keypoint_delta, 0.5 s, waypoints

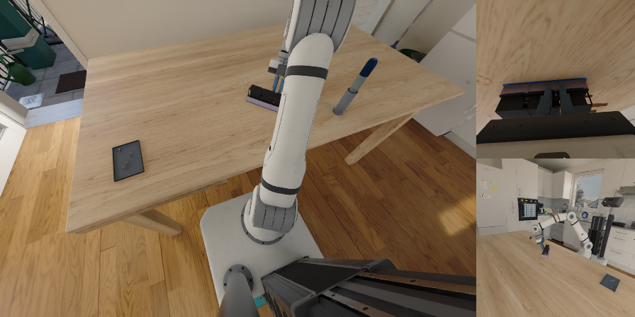R 167 469 615, -17 93 -34, 89 -1 -46, 13. Base. Camera 1271, 0 86 51, 100 0 0

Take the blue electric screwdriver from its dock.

R503488507500501500500501500
